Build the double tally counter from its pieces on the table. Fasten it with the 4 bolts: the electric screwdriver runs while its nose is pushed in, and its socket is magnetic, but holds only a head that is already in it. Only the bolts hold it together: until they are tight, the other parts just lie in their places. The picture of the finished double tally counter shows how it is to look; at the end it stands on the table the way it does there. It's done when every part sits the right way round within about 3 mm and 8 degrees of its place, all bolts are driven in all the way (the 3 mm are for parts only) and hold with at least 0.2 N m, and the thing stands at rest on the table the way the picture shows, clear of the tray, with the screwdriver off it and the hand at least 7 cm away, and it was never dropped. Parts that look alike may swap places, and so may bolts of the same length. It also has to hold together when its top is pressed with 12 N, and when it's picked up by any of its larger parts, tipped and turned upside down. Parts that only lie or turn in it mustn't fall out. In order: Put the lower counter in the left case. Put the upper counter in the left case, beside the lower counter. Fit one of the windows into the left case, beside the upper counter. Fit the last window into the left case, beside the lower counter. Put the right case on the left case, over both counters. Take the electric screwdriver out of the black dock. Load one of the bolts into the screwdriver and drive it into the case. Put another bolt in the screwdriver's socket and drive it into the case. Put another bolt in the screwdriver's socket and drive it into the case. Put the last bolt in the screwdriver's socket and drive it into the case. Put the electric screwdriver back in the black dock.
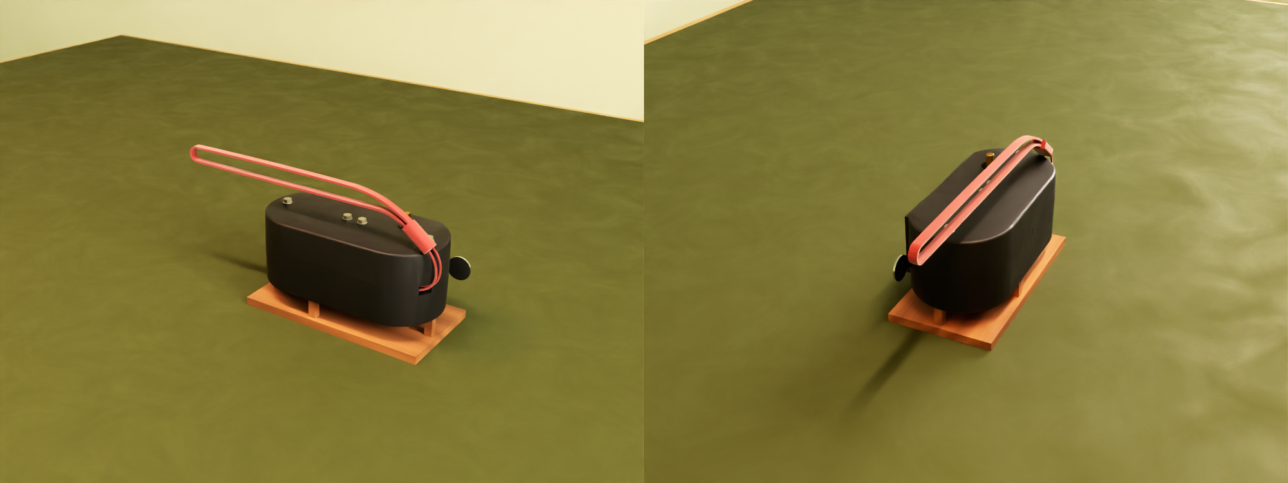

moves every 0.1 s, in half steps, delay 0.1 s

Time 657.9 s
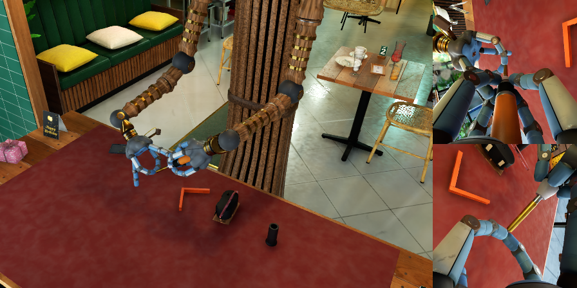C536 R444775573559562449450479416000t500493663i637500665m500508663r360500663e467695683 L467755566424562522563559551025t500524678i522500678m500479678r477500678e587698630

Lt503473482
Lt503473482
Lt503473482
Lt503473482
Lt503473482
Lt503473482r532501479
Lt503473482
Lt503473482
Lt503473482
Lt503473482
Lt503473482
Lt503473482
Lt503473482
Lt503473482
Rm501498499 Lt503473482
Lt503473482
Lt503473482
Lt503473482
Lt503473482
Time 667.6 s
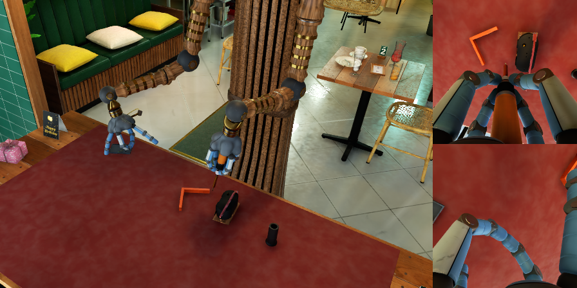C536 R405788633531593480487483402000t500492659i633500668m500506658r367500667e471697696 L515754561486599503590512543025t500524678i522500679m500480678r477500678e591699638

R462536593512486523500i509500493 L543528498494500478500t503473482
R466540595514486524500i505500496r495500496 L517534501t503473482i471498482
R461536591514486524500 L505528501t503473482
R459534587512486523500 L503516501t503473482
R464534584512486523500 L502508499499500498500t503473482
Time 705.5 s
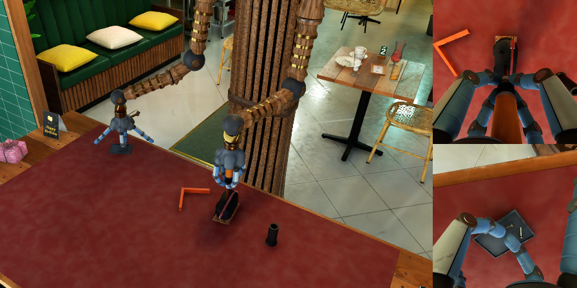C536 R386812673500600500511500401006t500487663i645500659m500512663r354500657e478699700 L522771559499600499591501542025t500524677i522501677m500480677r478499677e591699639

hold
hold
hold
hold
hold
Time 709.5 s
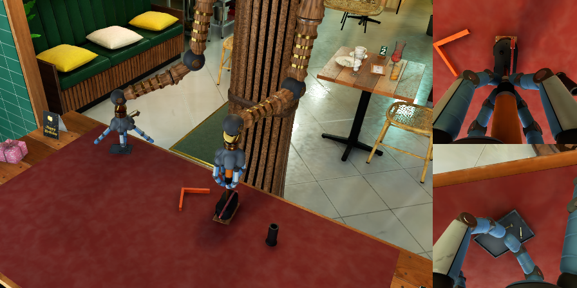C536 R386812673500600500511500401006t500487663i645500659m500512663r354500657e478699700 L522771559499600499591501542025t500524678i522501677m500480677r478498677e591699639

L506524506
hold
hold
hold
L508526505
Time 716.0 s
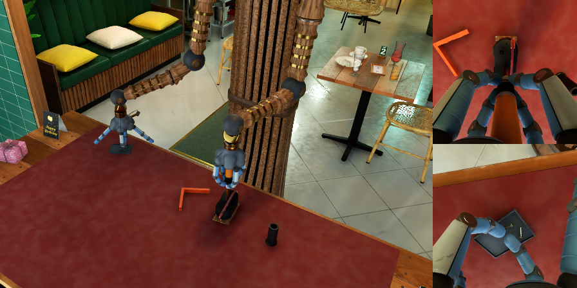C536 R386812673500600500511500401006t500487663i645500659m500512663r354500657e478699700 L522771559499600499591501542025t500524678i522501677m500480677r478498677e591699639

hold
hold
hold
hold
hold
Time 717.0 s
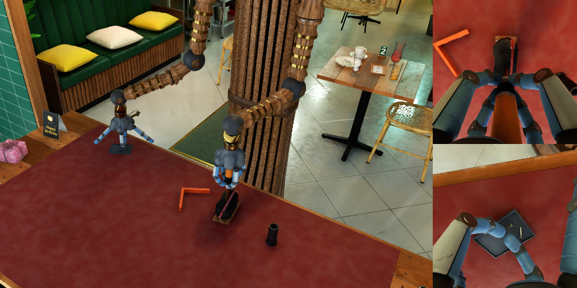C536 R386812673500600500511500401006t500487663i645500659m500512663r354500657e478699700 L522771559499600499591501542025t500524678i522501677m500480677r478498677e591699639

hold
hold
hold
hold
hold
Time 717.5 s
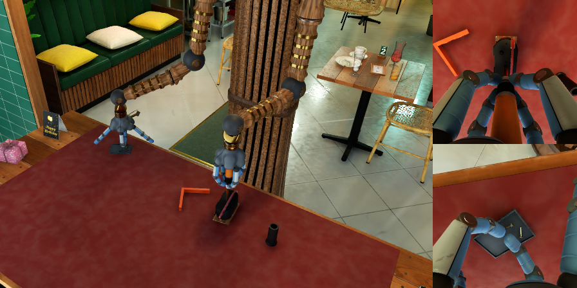C536 R386812673500600500511500401006t500487663i645500659m500512663r354500657e478699700 L522771559499600499591501542025t500524678i522501677m500480677r478498677e591699639

hold
hold
hold
hold
hold
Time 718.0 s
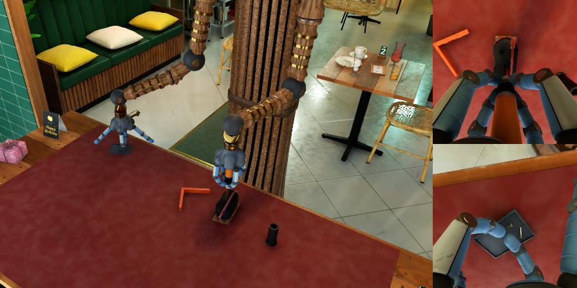C536 R386812673500600500511500401006t500487663i645500659m500512663r354500657e478699700 L522771559499600499591501542025t500524678i522501677m500480677r478498677e591699639

hold
hold
hold
hold
hold
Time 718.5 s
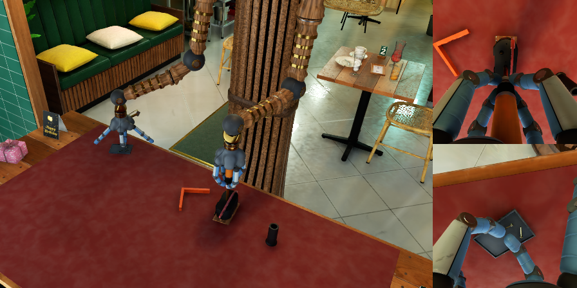C536 R386812673500600500511500401006t500487663i645500659m500512663r354500657e478699700 L522771559499600499591501542025t500524678i522501677m500480677r478498677e591699639

hold
hold
hold
hold
hold
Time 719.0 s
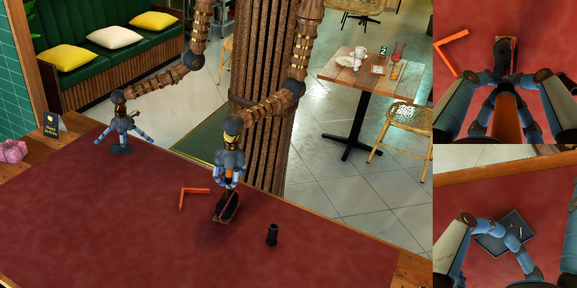C536 R386812673500600500511500401006t500487663i645500659m500512663r354500657e478699700 L522771559499600499591501542025t500524678i522501677m500480677r478498677e591699639

hold
hold
hold
hold
hold
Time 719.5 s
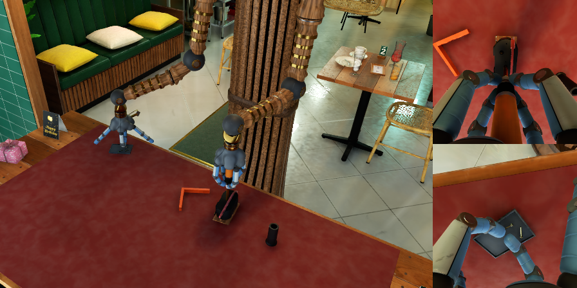C536 R386812673500600500511500401006t500487663i645500659m500512663r354500657e478699700 L522771559499600499591501542025t500524678i522501677m500480677r478498677e591699639

hold
hold
hold
hold
hold
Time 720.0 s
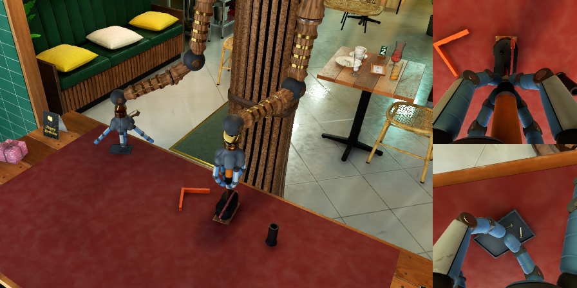C536 R386812673500600500511500401006t500487663i645500659m500512663r354500657e478699700 L522771559499600499591501542025t500524678i522501677m500480677r478498677e591699639

hold
hold
hold
hold
hold
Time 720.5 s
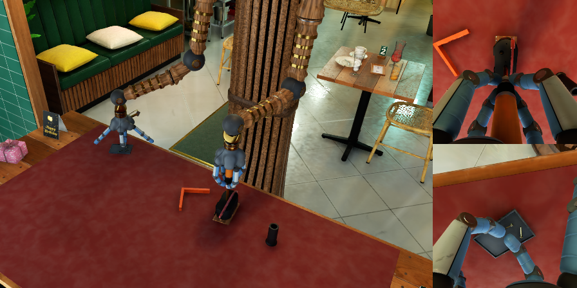C536 R386812673500600500511500401006t500487663i645500659m500512663r354500657e478699700 L522771559499600499591501542025t500524678i522501677m500480677r478498677e591699639

hold
hold
hold
hold
hold
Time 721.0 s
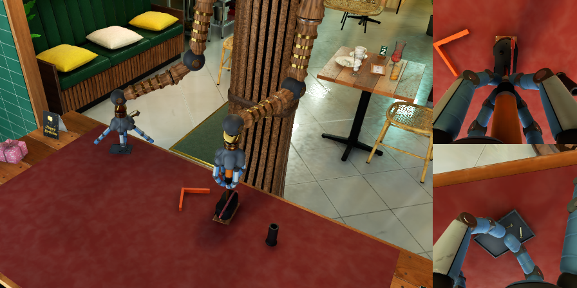C536 R386812673500600500511500401006t500487663i645500659m500512663r354500657e478699700 L522771559499600499591501542025t500524678i522501677m500480677r478498677e591699639

hold
hold
hold
hold
hold
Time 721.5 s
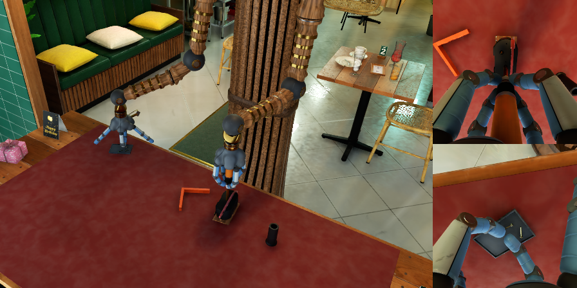C536 R386812673500600500511500401006t500487663i645500659m500512663r354500657e478699700 L522771559499600499591501542025t500524678i522501677m500480677r478498677e591699639

hold
hold
hold
hold
hold
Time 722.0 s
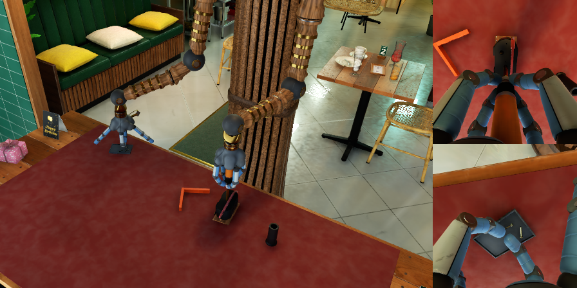C536 R386812673500600500511500401006t500487663i645500659m500512663r354500657e478699700 L522771559499600499591501542025t500524678i522501677m500480677r478498677e591699639

hold
hold
hold
hold
L506526506
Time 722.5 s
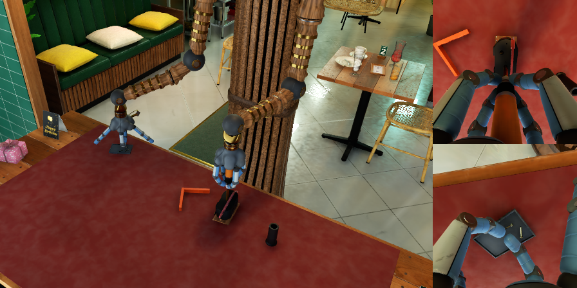C536 R386812673500600500511500401006t500487663i645500659m500512663r354500657e478699700 L522771559499600499591501542025t500524678i522501677m500480677r478498677e591699639

hold
L506524506t500475485
hold
hold
hold
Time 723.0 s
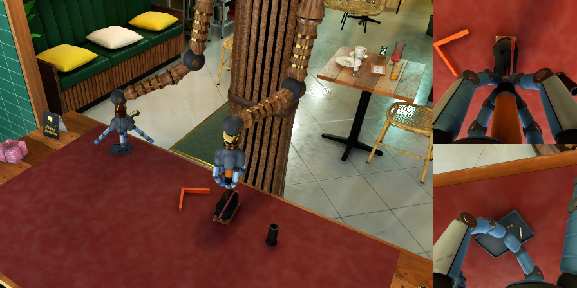C536 R386812673500600500511500401006t500487663i645500659m500512663r354500657e478699700 L522771559499600499591501542025t500524678i522501677m500480677r478498677e591699639

hold
hold
hold
hold
hold
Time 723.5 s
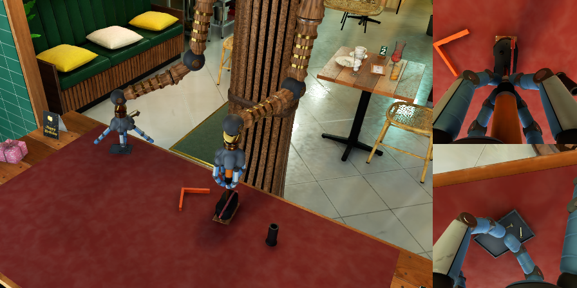C536 R386812673500600500511500401006t500487663i645500659m500512663r354500657e478699700 L522771559499600499591501542025t500524678i522501677m500480677r478498677e591699639

hold
hold
hold
hold
hold
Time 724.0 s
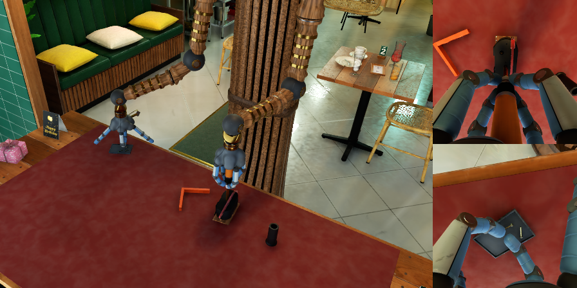C536 R386812673500600500511500401006t500487663i645500659m500512663r354500657e478699700 L522771559499600499591501542025t500524678i522501677m500480677r478498677e591699639

hold
hold
hold
hold
hold
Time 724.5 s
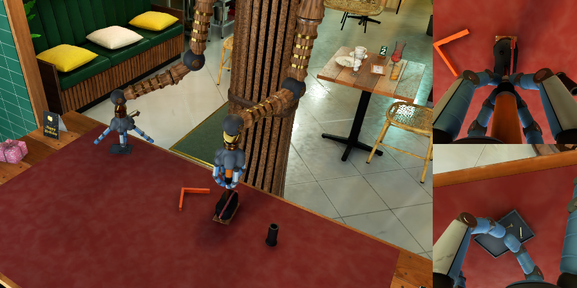C536 R386812673500600500511500401006t500487663i645500659m500512663r354500657e478699700 L522771559499600499591501542025t500524678i522501677m500480677r478498677e591699639

hold
hold
hold
L508522505
L508524505
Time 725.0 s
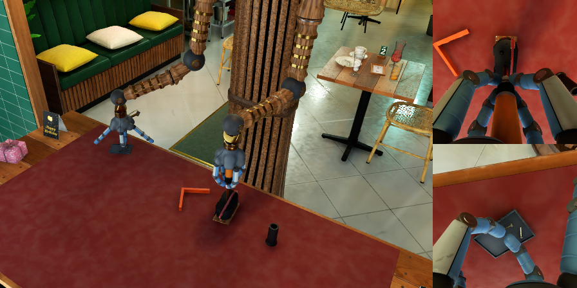C536 R386812673500600500511500401006t500487663i645500659m500512663r354500657e478699700 L522771559499600499591501542025t500524678i522501677m500480677r478498677e591699639

hold
hold
hold
hold
L506522506
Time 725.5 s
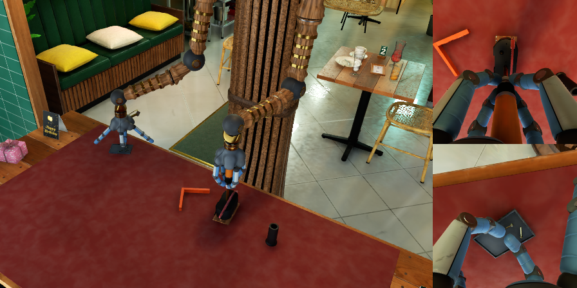C536 R386812673500600500511500401006t500487663i645500659m500512663r354500657e478699700 L522771559499600499591501542025t500524678i522500677m500480677r478498677e591699639

hold
L506524506
hold
hold
hold
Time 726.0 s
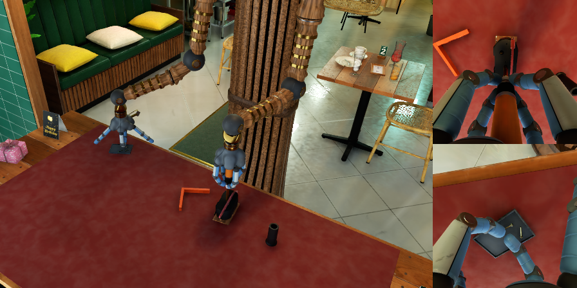C536 R386812673500600500511500401006t500487663i645500659m500512663r354500657e478699700 L522771559499600499591501542025t500524678i522500677m500480677r478498677e591699639

hold
hold
hold
hold
hold
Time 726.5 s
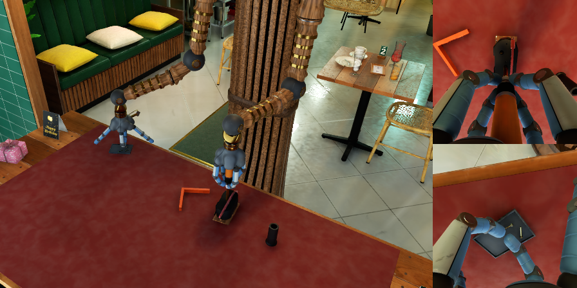C536 R386812673500600500511500401006t500487663i645500659m500512663r354500657e478699700 L522771559499600499591501542025t500524678i522500677m500480677r478498677e591699639

hold
hold
hold
hold
hold
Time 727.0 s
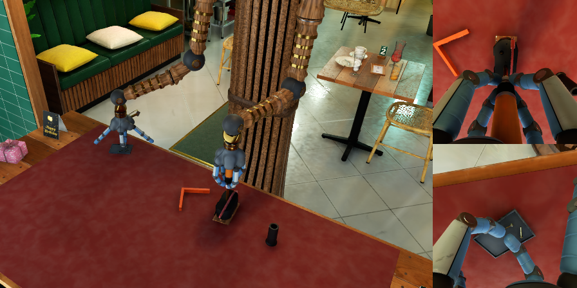C536 R386812673500600500511500401006t500487663i645500659m500512663r354500657e478699700 L522771559499600499591501542025t500524678i522500677m500480677r478498677e591699639

hold
hold
hold
hold
hold
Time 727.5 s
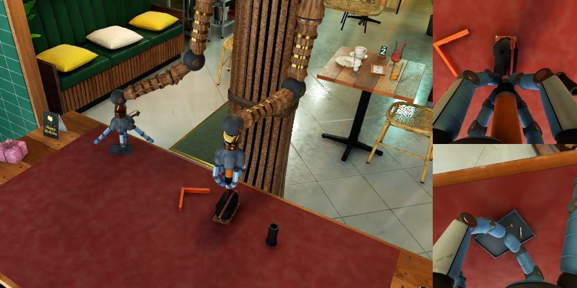C536 R386812673500600500511500401006t500487663i645500659m500512663r354500657e478699700 L522771559499600499591501542025t500524678i522500677m500480677r478498677e591699639

hold
hold
hold
hold
hold
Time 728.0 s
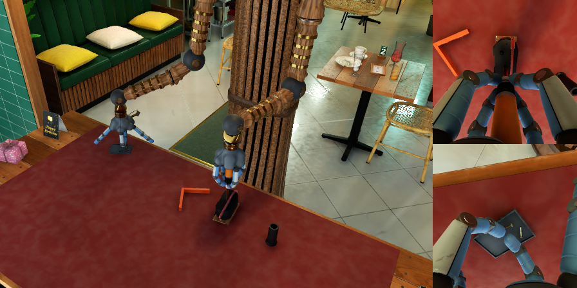C536 R386812673500600500511500401006t500487663i645500659m500512663r354500657e478699700 L522771559499600499591501542025t500524678i522500677m500480677r478498677e591699639

hold
hold
hold
hold
hold
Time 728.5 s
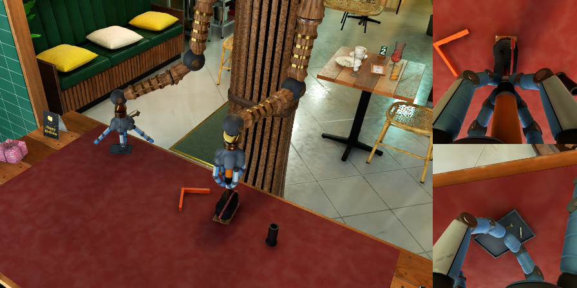C536 R386812673500600500511500401006t500487663i645500659m500512663r354500657e478699700 L522771559499600499591501542025t500524678i522500677m500480677r478498677e591699639

hold
hold
hold
hold
hold
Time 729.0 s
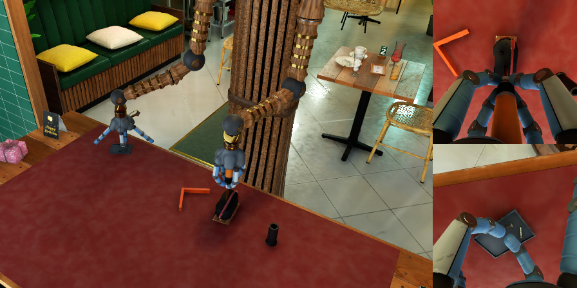C536 R386812673500600500511500401006t500487663i645500659m500512663r354500657e478699700 L522771559499600499591501542025t500524678i522500677m500480677r478498677e591699639

hold
hold
hold
hold
hold
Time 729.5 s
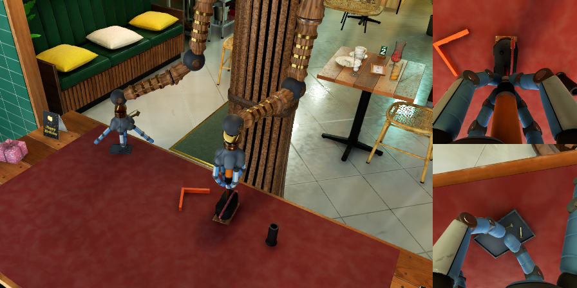C536 R386812673500600500511500401006t500487663i645500659m500512663r354500657e478699700 L522771559499600499591501542025t500524678i522500677m500480677r478498677e591699639

hold
hold
hold
hold
hold
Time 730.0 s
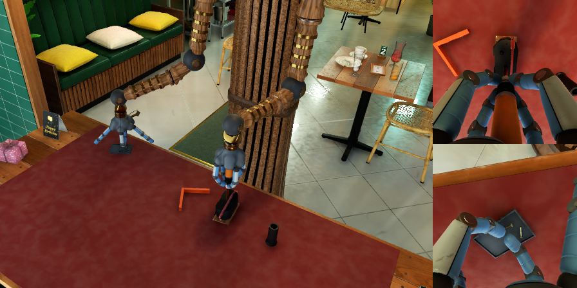C536 R386812673500600500511500401006t500487663i645500659m500512663r354500657e478699700 L522771559499600499591501542025t500524678i522500677m500480677r478498677e591699639

hold
hold
hold
hold
hold
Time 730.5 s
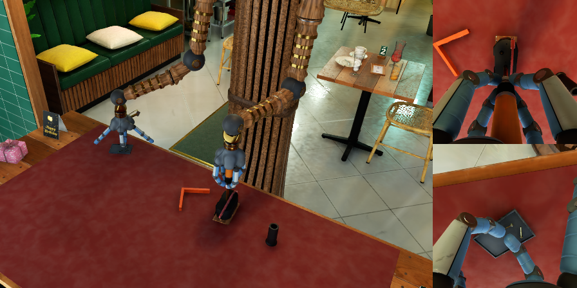C536 R386812673500600500511500401006t500487663i645500659m500512663r354500657e478699700 L522771559499600499591501542025t500524678i522500677m500480677r478497677e591699639

hold
hold
hold
hold
hold
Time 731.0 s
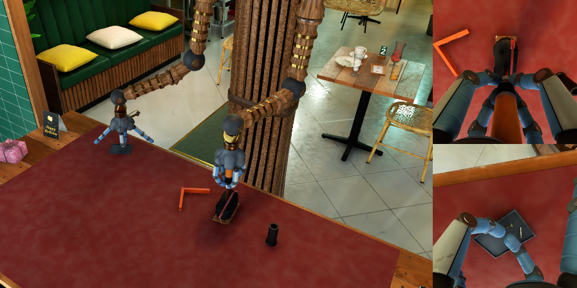C536 R386812673500600500511500401006t500487663i645500659m500512663r354500657e478699700 L522771559499600499591501542025t500524678i522500677m500480677r478497677e591699639

hold
hold
hold
hold
hold
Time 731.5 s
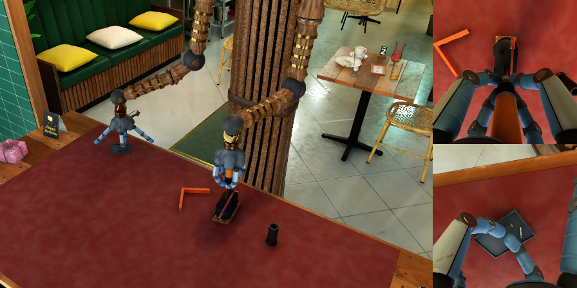C536 R386812673500600500511500401006t500487663i645500659m500512663r354500657e478699700 L522771559499600499591501542025t500524678i522500677m500480677r478497677e591699639

hold
hold
hold
hold
hold
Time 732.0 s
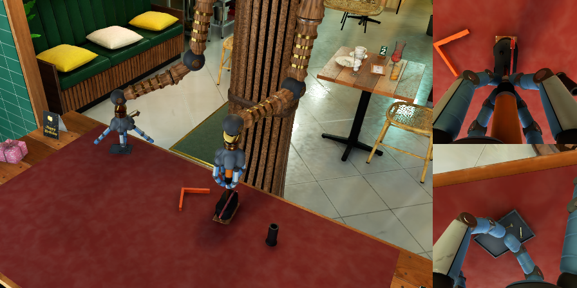C536 R386812673500600500511500401006t500487663i645500659m500512663r354500657e478699700 L522771559499600499591501542025t500524678i522500677m500480677r478497677e591699639

hold
hold
hold
hold
hold
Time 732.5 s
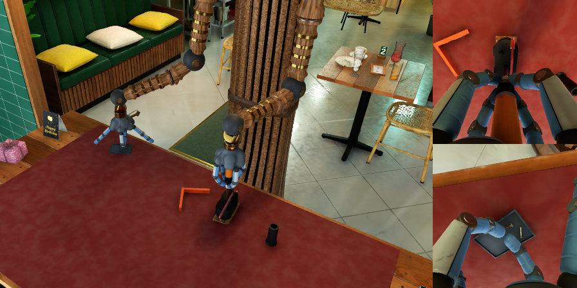C536 R386812673500600500511500401006t500487663i645500659m500512663r354500657e478699700 L522771559499600499591501542025t500524678i522500677m500480677r478497677e591699639

hold
hold
hold
hold
hold
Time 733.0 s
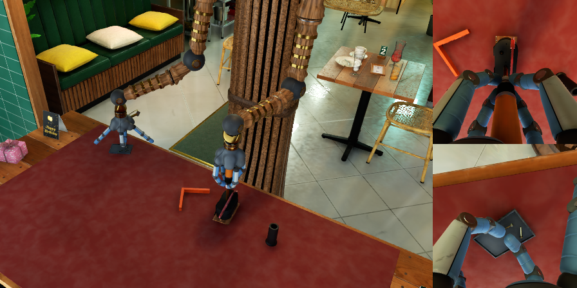C536 R386812673500600500511500401006t500487663i645500659m500512663r354500657e478699700 L522771559499600499591501542025t500524678i522500677m500480677r478497677e591699639

hold
hold
hold
hold
hold
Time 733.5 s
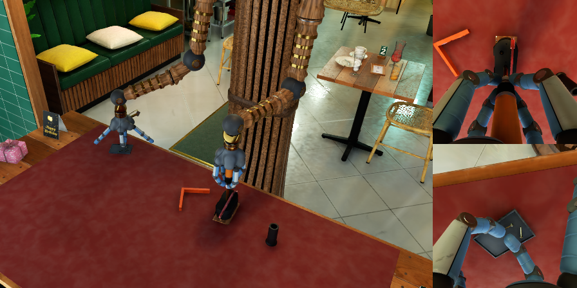C536 R386812673500600500511500401006t500487663i645500659m500512663r354500657e478699700 L522771559499600499591501542025t500524678i522500677m500480677r478497677e591699639

hold
hold
hold
L508522505
L508516505
